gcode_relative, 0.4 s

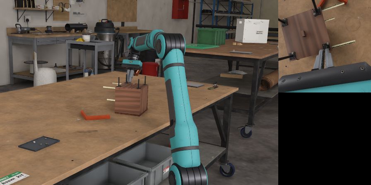R 660 -444 168, -7 40 -91, 99 17 0, 6. Base. Camera -501 1337 555, 51 -83 -21, -85 -53 3

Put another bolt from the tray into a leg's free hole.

G91 G1 X0.0 Y-0.2 Z-4.1 A0.0 B0.0 C0.0 S0.2
